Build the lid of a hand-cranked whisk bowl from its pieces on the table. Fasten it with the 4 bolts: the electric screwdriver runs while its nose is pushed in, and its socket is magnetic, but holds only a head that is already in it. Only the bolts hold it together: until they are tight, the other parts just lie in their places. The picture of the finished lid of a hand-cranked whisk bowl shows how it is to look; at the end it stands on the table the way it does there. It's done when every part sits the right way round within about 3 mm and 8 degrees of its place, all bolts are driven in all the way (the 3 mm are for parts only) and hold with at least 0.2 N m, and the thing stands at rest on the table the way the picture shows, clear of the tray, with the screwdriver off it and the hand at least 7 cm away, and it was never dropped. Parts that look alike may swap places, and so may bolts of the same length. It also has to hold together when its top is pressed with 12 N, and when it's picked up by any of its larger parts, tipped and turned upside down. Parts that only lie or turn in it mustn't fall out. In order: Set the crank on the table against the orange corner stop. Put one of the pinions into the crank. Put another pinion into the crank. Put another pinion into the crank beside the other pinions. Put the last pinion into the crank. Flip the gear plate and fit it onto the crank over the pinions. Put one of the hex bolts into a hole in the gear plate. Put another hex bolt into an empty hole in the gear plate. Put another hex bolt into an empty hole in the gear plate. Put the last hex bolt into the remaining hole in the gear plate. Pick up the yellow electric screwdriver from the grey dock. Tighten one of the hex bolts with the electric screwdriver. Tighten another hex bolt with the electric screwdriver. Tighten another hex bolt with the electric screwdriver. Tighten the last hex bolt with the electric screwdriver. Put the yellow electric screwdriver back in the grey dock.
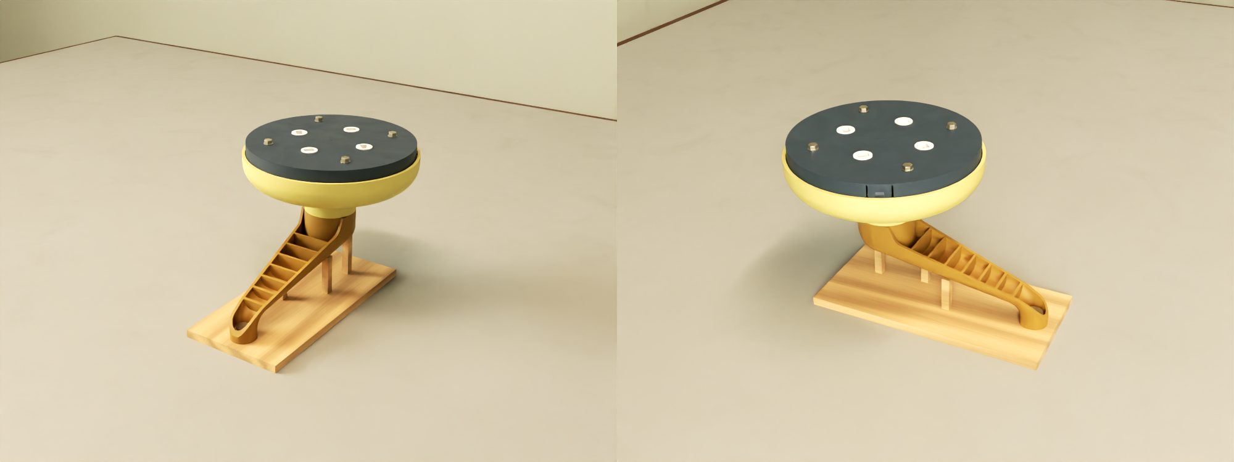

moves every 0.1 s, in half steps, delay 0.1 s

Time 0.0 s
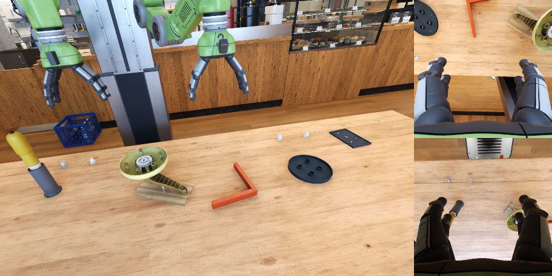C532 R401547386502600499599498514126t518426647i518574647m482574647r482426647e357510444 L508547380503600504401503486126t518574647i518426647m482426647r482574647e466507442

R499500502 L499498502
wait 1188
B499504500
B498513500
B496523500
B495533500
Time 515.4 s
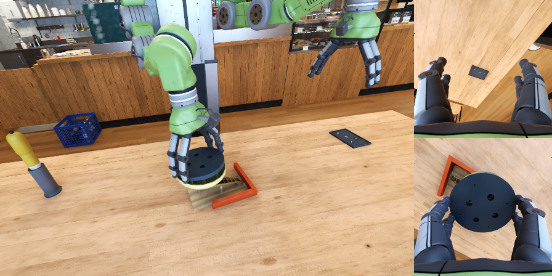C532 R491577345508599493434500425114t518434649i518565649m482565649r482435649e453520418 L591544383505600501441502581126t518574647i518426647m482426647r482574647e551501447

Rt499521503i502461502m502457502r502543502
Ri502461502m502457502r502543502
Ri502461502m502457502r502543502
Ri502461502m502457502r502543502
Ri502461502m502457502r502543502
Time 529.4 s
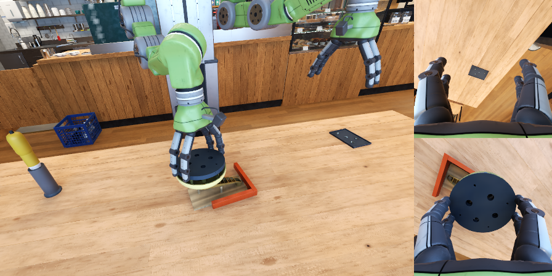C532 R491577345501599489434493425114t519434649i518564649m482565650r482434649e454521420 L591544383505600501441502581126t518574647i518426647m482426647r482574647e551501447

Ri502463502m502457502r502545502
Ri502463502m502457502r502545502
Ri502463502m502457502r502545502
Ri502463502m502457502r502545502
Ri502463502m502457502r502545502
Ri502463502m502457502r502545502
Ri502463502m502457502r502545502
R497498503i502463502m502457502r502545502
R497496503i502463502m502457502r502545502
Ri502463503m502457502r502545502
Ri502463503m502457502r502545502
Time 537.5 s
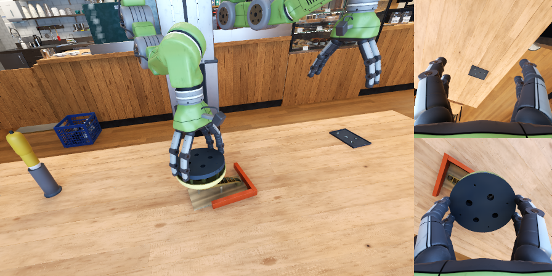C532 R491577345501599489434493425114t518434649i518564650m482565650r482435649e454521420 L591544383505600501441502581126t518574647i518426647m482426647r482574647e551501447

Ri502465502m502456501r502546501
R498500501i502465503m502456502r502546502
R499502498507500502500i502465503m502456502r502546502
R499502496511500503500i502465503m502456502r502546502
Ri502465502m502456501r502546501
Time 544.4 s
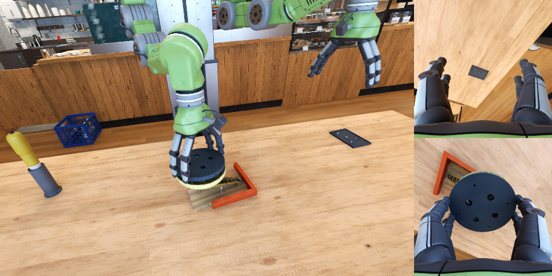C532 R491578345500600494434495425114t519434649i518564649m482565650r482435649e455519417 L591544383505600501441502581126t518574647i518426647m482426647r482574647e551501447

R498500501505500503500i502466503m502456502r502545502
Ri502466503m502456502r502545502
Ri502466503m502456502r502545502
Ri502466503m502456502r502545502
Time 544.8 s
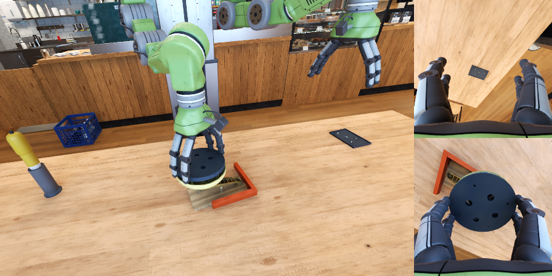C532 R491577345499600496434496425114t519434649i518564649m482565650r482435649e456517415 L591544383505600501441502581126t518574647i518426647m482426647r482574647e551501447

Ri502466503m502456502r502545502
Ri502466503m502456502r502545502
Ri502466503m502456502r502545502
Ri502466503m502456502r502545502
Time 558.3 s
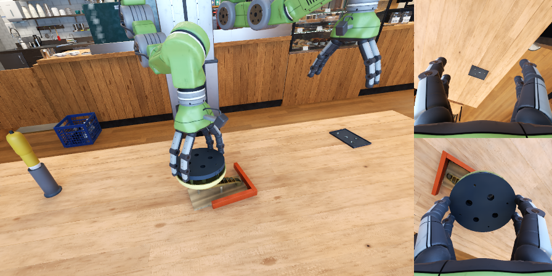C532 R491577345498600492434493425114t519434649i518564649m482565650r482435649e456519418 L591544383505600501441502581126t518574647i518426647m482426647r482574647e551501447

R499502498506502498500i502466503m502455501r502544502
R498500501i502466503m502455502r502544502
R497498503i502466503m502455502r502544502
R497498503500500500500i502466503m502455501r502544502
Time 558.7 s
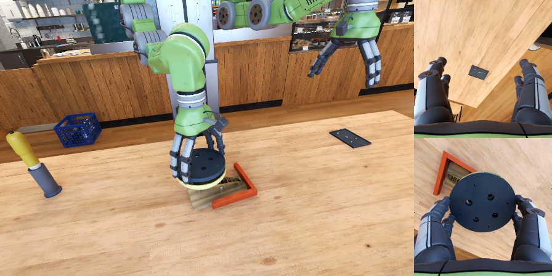C532 R491578345499600496433496426114t519434649i518564649m482565650r482435649e456518416 L591544383505600501441502581126t518574647i518426647m482426647r482574647e551501447

Ri502466503m502455501r502544502 L497498503
Ri502466503m502455501r502544502
Ri502466503m502455501r502544502
Ri502466503m502455501r502544502
Ri502466503m502455501r502544502
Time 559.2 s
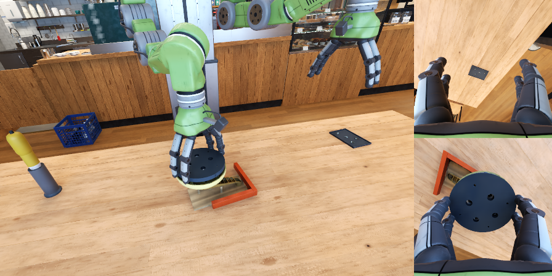C532 R491578345499600496433496426114t519434649i518564649m482565650r482435649e456518415 L591544383505600501441502581126t518574647i518426647m482426647r482574647e551501447

Ri502466503m502455501r502544502
Ri502466503m502455501r502544502
Ri502466503m502455501r502544502
Ri502466503m502455501r502544502
Ri502466503m502455501r502544502
Ri502466503m502455501r502544502
Ri502466503m502455501r502544502
Ri502466503m502455501r502544502
Ri502466503m502455501r502544502
Ri502466503m502455501r502544502
Ri502466503m502455501r502544502
Ri502466503m502455501r502544502
Ri502466503m502455501r502544502
Ri502466503m502455501r502544502
Ri502466503m502455501r502544502
Ri502466503m502455501r502544502
Ri502466503m502455501r502544502
Ri502466503m502455501r502544502
Ri502466503m502455501r502544502
Ri502466503m502455501r502544502
Ri502466503m502455501r502544502
Ri502466503m502455501r502544502
Ri502466503m502455501r502544502
Ri502466503m502455501r502544502
Ri502466503m502455501r502544502
Ri502466503m502455501r502544502
Ri502466503m502455501r502544502
Ri502466503m502455501r502543502
Ri502466503m502455501r502543502
Ri502466503m502455501r502544502
Ri502466503m502455501r502544502
Ri502466503m502455501r502543502
Ri502466503m502455501r502543502
Ri502466503m502455501r502543502
Ri502466503m502455501r502543502
Ri502466503m502455501r502543502
Ri502466503m502455501r502543502
Ri502466503m502455501r502543502
Ri502466503m502455501r502543502
Ri502466503m502455501r502543502
Ri502466503m502455501r502543502
Ri502466503m502455501r502543502
Ri502466503m502455501r502543502
Ri502466503m502456501r502543502
Ri502466503m502456501r502543502
Ri502466503m502456502r502543502
Ri502466503m502456502r502543502
Ri502466503m502456501r502543502
Ri502466503m502456501r502543502
Ri502466503m502456502r502543502
Ri502466503m502456502r502543502
Ri502466503m502456501r502543502
Ri502466503m502456501r502543502
Ri502466503m502456501r502543502
Ri502466503m502456502r502543502
Ri502466503m502456502r502543502
Ri502466503m502456501r502543502
Ri502466503m502456501r502543502
Ri502466503m502456501r502543502
Ri502466503m502456502r502543502
Ri502466503m502456502r502543502
Ri502466503m502456501r502543502
Ri502466503m502456501r502543502
Ri502466502m502456501r502543502
Ri502466503m502456502r502543502
Ri502466503m502456502r502543502
Ri502466503m502456501r502543502
Ri502466503m502456501r502543502
Ri502466503m502456501r502543502
Ri502466503m502456502r502543502
Ri502466503m502456502r502543502
Ri502466502m502456501r502543502
Ri502466503m502456501r502543502
Ri502466503m502456501r502543502
Ri502466503m502456502r502543502
Ri502466503m502456502r502543502
Ri502466502m502456501r502543502
Ri502466503m502456501r502543502
Ri502466503m502456501r502543502
Ri502466503m502456502r502543502
Ri502466503m502456502r502543502
Ri502466502m502456501r502543502
Ri502466503m502456501r502543502
Ri502466503m502456501r502543502
Ri502466503m502456502r502543502
Ri502466503m502456502r502543502
Ri502466502m502456501r502543502
R499498502502500501500i502466503m502456501r502543502
R499500502505498503500i502466503m502456501r502543502
R498500501505498503500i502466503m502456502r502543502
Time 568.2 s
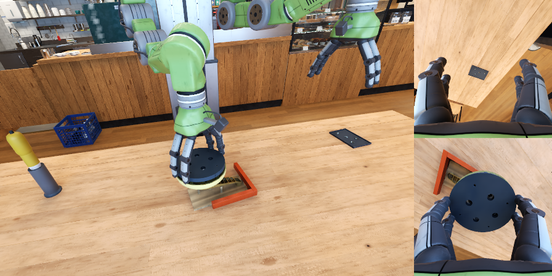C532 R491578345498600498434497425114t519434649i518564649m482565650r482435649e457517414 L591544383505600501441502581126t518574647i518426647m482426647r482574647e551501447

R498500501i502466503m502456502r502543502
R499500502502500501500i502466502m502456501r502543502
R497502503i502466503m502456501r502543502
Ri502466503m502456501r502543502
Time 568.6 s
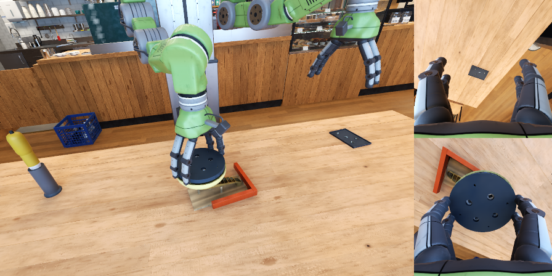C532 R491578345497600500434498425114t519434649i518564649m482565650r482435649e457516413 L591544383505600501441502581126t518574647i518426647m482426647r482574647e551501447

R498502501i502466503m502456502r502543502
Ri502466502m502456501r502543502
Ri502466502m502456501r502543502
R497498503i502466503m502456501r502543502
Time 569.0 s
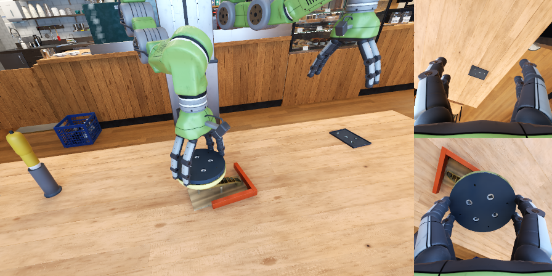C532 R491579345497600500434498425114t519434649i518564649m482564650r482435649e457516413 L591544383505600501441502581126t518574647i518426647m482426647r482574647e551501447

Ri502466503m502456501r502543502
Ri502466503m502456501r502543502
R499498502i502466502m502456501r502543502
Ri502466502m502456501r502543502
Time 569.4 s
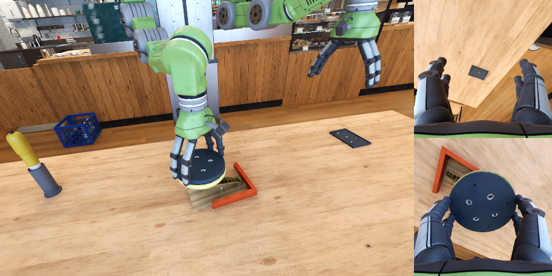C532 R491579345497600500434498425114t519434649i518564649m482564650r482435649e457516413 L591544383505600501441502581126t518574647i518426647m482426647r482574647e551501447

Ri502466503m502456502r502543502
Ri502466503m502456501r502543502
Ri502466503m502456501r502543502
Ri502466502m502456501r502543502
Ri502466502m502456501r502543502
Ri502466503m502456502r502543502
Ri502466503m502456501r502543502
Ri502466503m502456501r502543502
Ri502466502m502456501r502543502
Ri502466502m502456501r502543502
Ri502466503m502456502r502543502
Ri502466503m502456501r502543502
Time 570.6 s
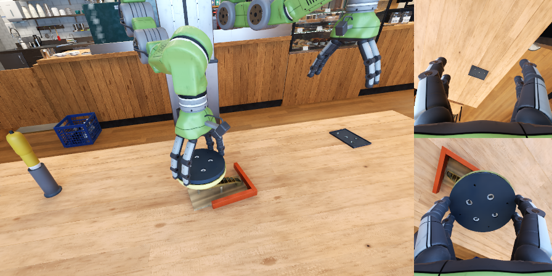C532 R491579345497600500434498425114t519434649i518564649m482564650r482435649e457516413 L591544383505600501441502581126t518574647i518426647m482426647r482574647e551501447

Ri502466503m502456501r502543502
Ri502466502m502456501r502543502
Ri502466502m502456501r502543502
Ri502466503m502456502r502543502
Ri502466503m502456501r502543502
Ri502466503m502456501r502543502
Ri502466502m502456501r502543502
Ri502466502m502456501r502543502
Ri502466503m502456502r502543502
Ri502466503m502456501r502543502
Ri502466503m502456501r502543502
Ri502466502m502456501r502543502
Ri502466502m502456501r502543502
Ri502466502m502456501r502543502
Ri502466503m502456501r502543502
Ri502466503m502456501r502543502
Ri502466503m502456502r502543502
Ri502466502m502456501r502543502
Ri502466502m502456501r502543502
Ri502466502m502456501r502543502
Rt498523503i502466503m502456501r502543502
Ri502466503m502456501r502543502
Ri502466503m502456502r502543502
Ri502466502m502456501r502543502
Ri502466502m502456501r502543502
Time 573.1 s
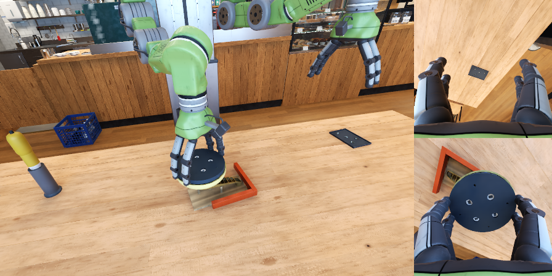C532 R491579345497600500434498425114t518434649i518564649m482565650r482435649e457516413 L591544383505600501441502581126t518574647i518426647m482426647r482574647e551501447

Ri502466503m502456501r502543502
Ri502466503m502456501r502543502
Ri502466503m502456502r502543502
Ri502466502m502456501r502543502
Ri502466502m502456501r502543502
Ri502466503m502456501r502543502
Ri502466503m502456501r502543502
Ri502466503m502456502r502543502
Ri502466502m502456501r502543502
Ri502466502m502456501r502543502
Ri502466502m502456501r502543502
Ri502466503m502456501r502543502
Ri502466503m502456501r502543502
Ri502466503m502456502r502543502
Ri502466503m502456502r502543502
Ri502466502m502456501r502543502
Ri502466503m502456501r502543502
Ri502466503m502456501r502543502
Ri502466503m502456502r502543502
Ri502466502m502456501r502543502
Ri502466502m502456501r502543502
Ri502466503m502456501r502543502
R499496502498502499500i502466503m502456501r502543502
R496494501497504497500i502466503m502456501r502543502
Ri502466502m502456501r502543502
Ri502466502m502456501r502543502
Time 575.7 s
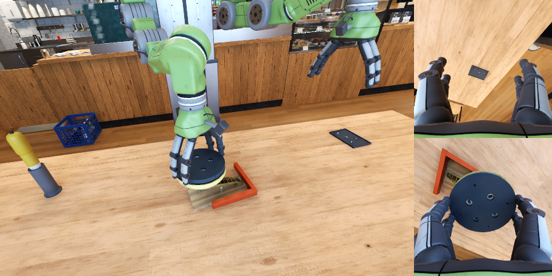C532 R491578345498600498433497426114t518434649i518564649m482565650r482435649e457516414 L591544383505600501441502581126t518574647i518426647m482426647r482574647e551501447

Ri502466503m502456502r502543502
R499498502i502466503m502456501r502543502
Ri502466503m502456501r502543502
Ri502466502m502456501r502543502
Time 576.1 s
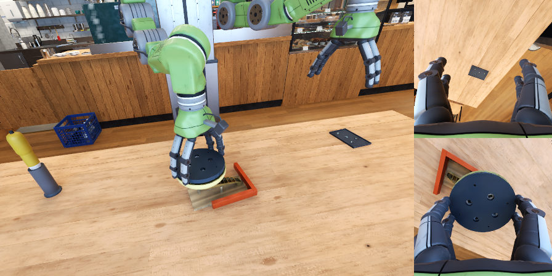C532 R491578345498600498433498426114t518434649i518564649m482565650r482435649e457516414 L591544383505600501441502581126t518574647i518426647m482426647r482574647e551501447

Ri502466502m502456501r502543502
Ri502466503m502456502r502543502
Ri502466503m502456501r502543502
Ri502466503m502456501r502543502
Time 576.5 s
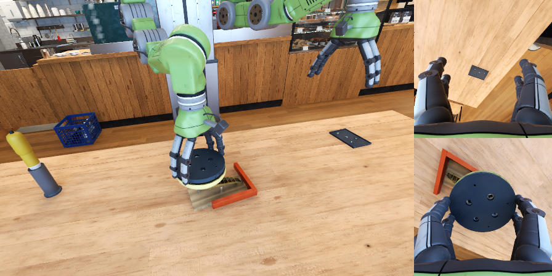C532 R491578345498600498433497426114t518434649i518564649m482565650r482435649e457516414 L591544383505600501441502581126t518574647i518426647m482426647r482574647e551501447

Ri502466502m502456501r502543502
Ri502466502m502456501r502543502
Ri502466503m502456502r502543502
Ri502466503m502456501r502543502
Ri502466503m502456501r502543502
Ri502466502m502456501r502543502
Ri502466502m502456501r502543502
Ri502466503m502456502r502543502
Ri502466503m502456501r502543502
Ri502466503m502456501r502543502
Ri502466502m502456501r502542502
Ri502466502m502456501r502542502
Ri502466502m502456501r502542502
Ri502466503m502456501r502543502
Ri502466503m502456501r502543502
Ri502466503m502456501r502543502
Ri502466502m502456501r502542502
Ri502466502m502456501r502542502
Rt499523503i502466502m502456501r502542502
Ri502466503m502456501r502543502
Ri502466503m502456501r502543502
Ri502466503m502456502r502543502
Ri502466502m502456501r502542502
Ri502465502m502456501r502542502
Ri502465502m502456501r502542502
Ri502466503m502456501r502542502
Ri502466503m502456501r502542502
Ri502466502m502456501r502542502
Ri502466502m502456501r502542502
Ri502466502m502456501r502542502
Ri502466503m502456501r502542502
Ri502466503m502456501r502542502
Ri502466502m502456501r502542502
Ri502465502m502456501r502542502
Ri502465502m502456501r502542502
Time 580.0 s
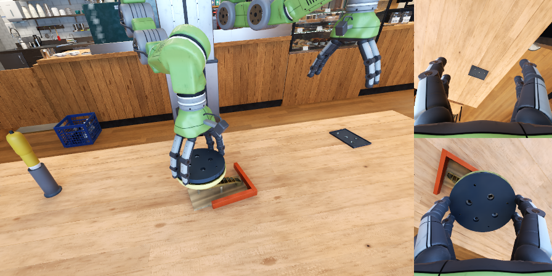C532 R491578345498600498433497426114t519434649i518564649m482564650r482435649e457516414 L591544383505600501441502581126t518574647i518426647m482426647r482574647e551501447

Ri502466503m502456501r502542502
Ri502466503m502456502r502542502
Ri502466502m502456501r502542502
Ri502465502m502456501r502542502
Ri502465502m502456501r502542502
Ri502466503m502456502r502542502
Ri502466502m502456501r502542502
Ri502466502m502456501r502542502
Ri502465502m502456501r502542502
Ri502466503m502456501r502542502
Ri502466503m502456502r502542502
Ri502466502m502456501r502542502
Ri502465502m502456501r502542502
Ri502465502m502456501r502542502
Ri502465502m502456501r502542502
Ri502465502m502456501r502542502
R499500502i502465502m502456501r502542502
R499502502501498502500t498523503i502465502m502456501r502542502
R498502501503496503500i502465502m502456501r502542502
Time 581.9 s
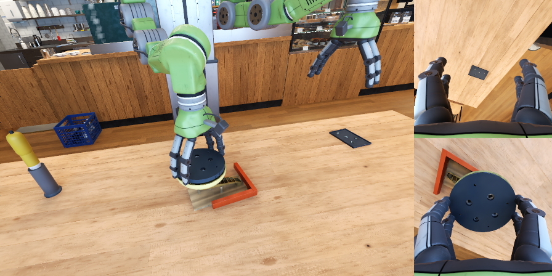C532 R491579345498600498433497426114t519434649i518564649m482564650r482435649e457516414 L591544383505600501441502581126t518574647i518426647m482426647r482574647e551501447

Ri502465502m502456501r502542502
Ri502466502m502456501r502542502
Ri502466502m502456501r502542502
Ri502466502m502456501r502542502
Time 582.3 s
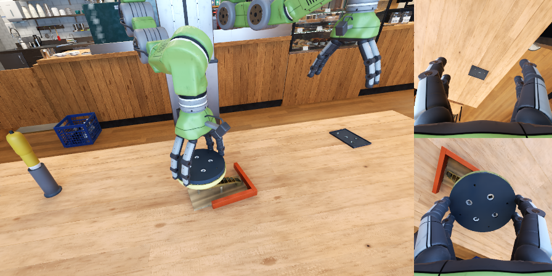C532 R491579345496600500434498425114t518434649i518564649m482564650r482435649e457515413 L591544383505600501441502581126t518574647i518426647m482426647r482574647e551501447

Ri502465503m502456502r502542502
Ri502465503m502456502r502542502
R499498502i502465502m502456501r502542502
Ri502465502m502456501r502542502
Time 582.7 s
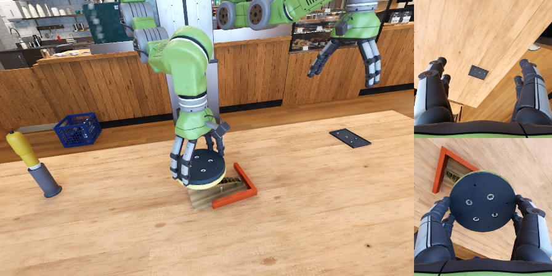C532 R491579345496600500434497425114t518434649i518564649m482564650r482435649e457515413 L591544383505600501441502581126t518574647i518426647m482426647r482574647e551501447

Ri502465502m502456501r502542502
Ri502465502m502456501r502542502
Ri502465502m502456501r502542502
Ri502465502m502456501r502542502
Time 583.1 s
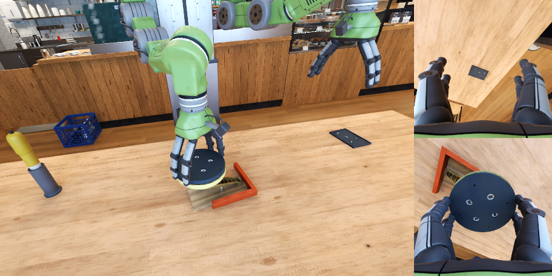C532 R491579345496600500434497425114t518434649i518564649m482564650r482435649e457515413 L591544383505600501441502581126t518574647i518426647m482426647r482574647e551501447

Ri502465502m502456501r502542502
Ri502465502m502456501r502542502
Ri502465502m502456501r502542502
Ri502465502m502456501r502542502
Ri502465502m502456501r502542502
Ri502465502m502456501r502542502
Ri502465502m502456501r502542502
Ri502465502m502456501r502542502
Ri502465502m502456501r502542502
Ri502465502m502456501r502542502
Ri502465502m502456501r502542502
Ri502465502m502456501r502542502
Ri502465502m502456501r502542502
Ri502465502m502456501r502542502
Ri502465502m502456501r502542502
Ri502465502m502456501r502542502
Ri502465502m502456501r502542502
Ri502465502m502456501r502542502
Ri502465502m502456501r502542502
Ri502465502m502456501r502542502
Ri502465502m502456501r502542502
Ri502465502m502456501r502542502
Ri502465502m502456501r502542502
Ri502465502m502456501r502542502
Ri502465502m502456501r502542502
Ri502465502m502456501r502542502
Ri502465502m502456501r502542502
Ri502465502m502456501r502542502
Ri502465502m502456501r502542502
Ri502465502m502456501r502542502
Ri502465502m502456501r502542502
Ri502465502m502456501r502542502
Ri502465502m502456501r502542502
Ri502465502m502456501r502542502
Ri502465502m502456501r502542502
Ri502465502m502456501r502542502
Ri502465502m502456501r502542502
Ri502465502m502456501r502542502
Ri502465502m502456501r502542502
Ri502465502m502456501r502542502
Ri502465502m502456501r502542502
Ri502465502m502456501r502542502
Rt499523503i502465502m502456501r502542502
Ri502465502m502456501r502542502
Ri502465502m502456501r502542502
Ri502465502m502457501r502542502
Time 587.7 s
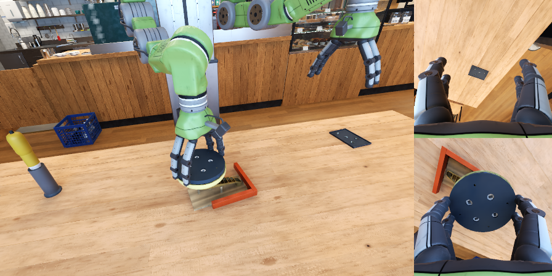C532 R491579345496600500434497425114t519434649i518564649m482564650r482435649e457515413 L591544383505600501441502581126t518574647i518426647m482426647r482574647e551501447

Ri502465502m502457501r502542502
Ri502465502m502457501r502542502
Ri502465502m502457501r502542502
Ri502465502m502457501r502542502
Ri502465502m502457501r502542502
Ri502465502m502457501r502542502
Ri502465502m502457501r502542502
Rt499512502i501482503m501478503r501521503
Rt500501500i500500501m500500501r500500501
Rt500499500i500501500m500501500r500499500
Rt500499500i500501500
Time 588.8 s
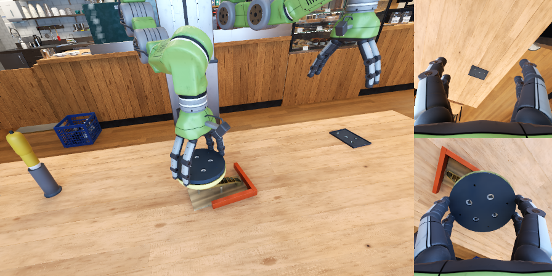C532 R491579345496600500434497425115t519433648i518565649m482565650r482434649e457515413 L591544383505600501441502581126t518574647i518426647m482426647r482574647e551501447

Rt500498500
Ri500500501
Rt500499501r500502501
Rm500498501
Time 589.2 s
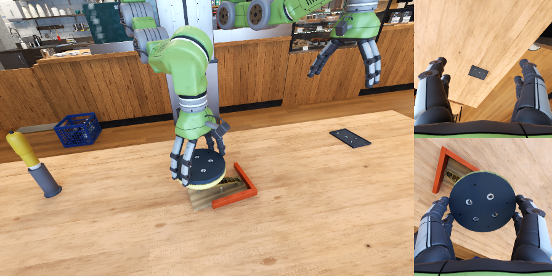C532 R491579345496600500434497425120t519431648i518567649m482567649r482432649e457515413 L591544383505600501441502581126t518574647i518426647m482426647r482574647e551501447

Ri500499500
Rr500503501
hold
hold
Rm500497501r500504501
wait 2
Rr500504501
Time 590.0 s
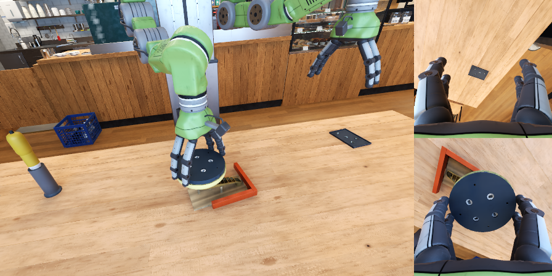C532 R491579345496600500434497425121t519430649i518567649m482566650r482433649e457515413 L591544383505600501441502581126t518574647i518426647m482426647r482574647e551501447

hold
Rm500496501
hold
Ri500499501r500505502
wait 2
Ri500499500
Rm500496501
hold
Rr500506501
hold
Ri500499500
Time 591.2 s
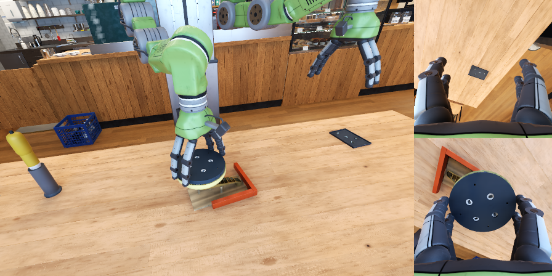C532 R491579345496600500434497425121t519430649i518567649m482566650r482433649e457515413 L591544383505600501441502581126t518574647i518426647m482426647r482574647e551501447

Rm500495501
hold
hold
hold
Ri500498500
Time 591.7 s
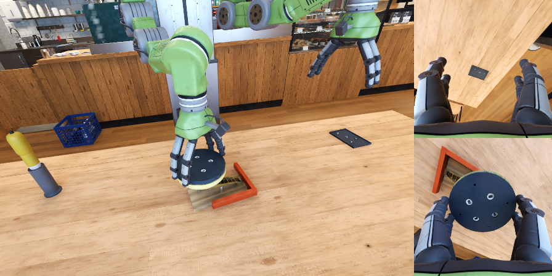C532 R491579345496600500434497425121t519430649i518567649m482566650r482433649e457515413 L591544383505600501441502581126t518574647i518426647m482426647r482574647e551501447

hold
Rr500506502
Ri500499501r500507502
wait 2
Ri500498501
Rm500495502
hold
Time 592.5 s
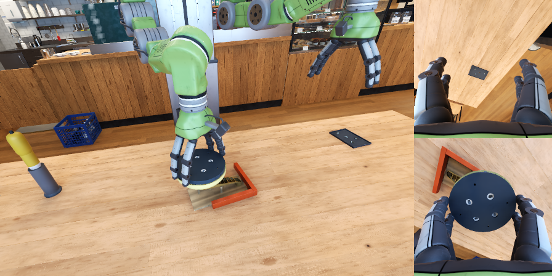C532 R491579345496600500434497425121t519430649i518567650m482566650r482433649e457515413 L591544383505600501441502581126t518574647i518426647m482426647r482574647e551501447

hold
hold
hold
Rr500508502
hold
Ri500498500m500494501
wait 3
Rr500508503
Ri500498501
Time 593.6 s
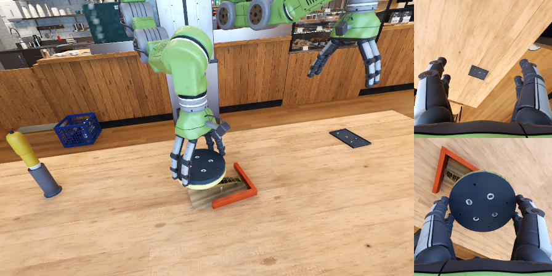C532 R491579345496600500434498425120t519430649i518567649m482566650r482433649e457515413 L591544383505600501441502581126t518574647i518426647m482426647r482574647e551501447

hold
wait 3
Rr500509502
hold
hold
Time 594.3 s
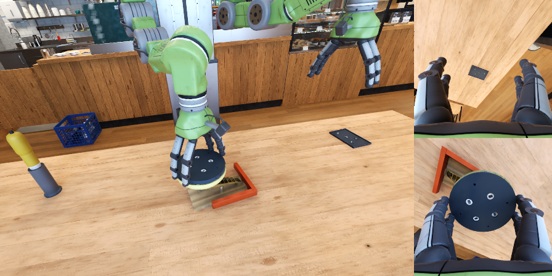C532 R491579345496600500434497425120t519430649i518567650m482566650r482433650e457515413 L591544383505600501441502581126t518574647i518426647m482426647r482574647e551501447

Rm500494502
Rr500508501
hold
Ri500497501
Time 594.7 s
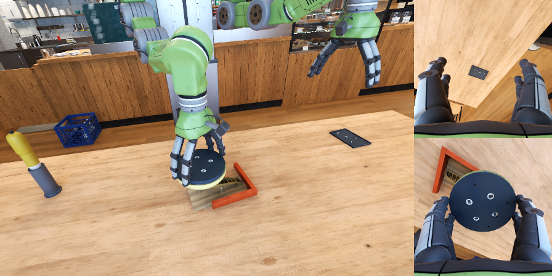C532 R491579345496600500434497425121t519430649i518567650m482566650r482434649e457515413 L591544383505600501441502581126t518574647i518426647m482426647r482574647e551501447

Rr500508502
hold
hold
hold
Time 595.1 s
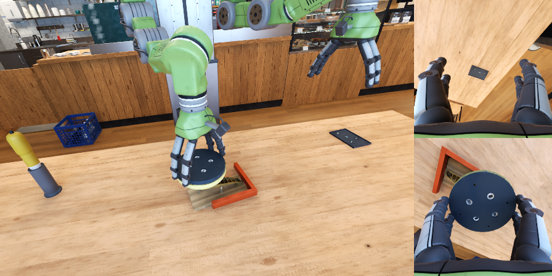C532 R491579345496600500434497425120t519430649i518567650m482566650r482434649e457515413 L591544383505600501441502581126t518574647i518426647m482426647r482574647e551501447

hold
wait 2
Rr500509503
R499492502
R499486502t500498497i500506497m500505498r500498499
